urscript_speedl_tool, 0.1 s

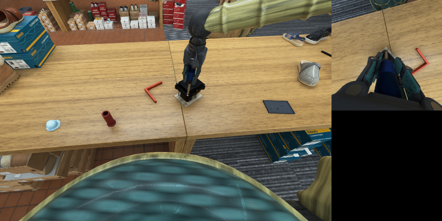R 117 433 510, 0 100 2, -91 -1 41, 32. Base. Camera 654, 0 81 59, 100 0 0

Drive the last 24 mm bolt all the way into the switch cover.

speedl(in_tool([-0.003, -0.003, -0.005, 0.00, 0.00, 0.00]), a=5)
rq_move(255)
set_base([0.000, 0.000, 0.00])
